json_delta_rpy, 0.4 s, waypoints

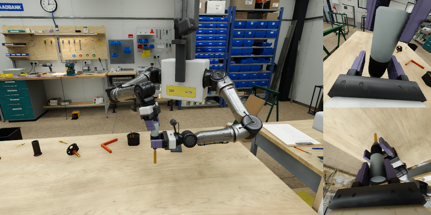R 556 24 330, 0 22 -97, -100 0 0, 37. L 562 24 255, 50 -87 1, -87 -50 0, 56. Base. Camera 1277 394 689, -86 -39 -32, -41 91 -1

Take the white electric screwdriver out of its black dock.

{"right": {"position": {"x": 0.3, "y": -0.2, "z": 1.4}, "rotation": {"roll": 0.1, "pitch": 0.0, "yaw": 0.0}, "grip": 0.00}, "left": {"position": {"x": -6.1, "y": 10.6, "z": -0.1}}}
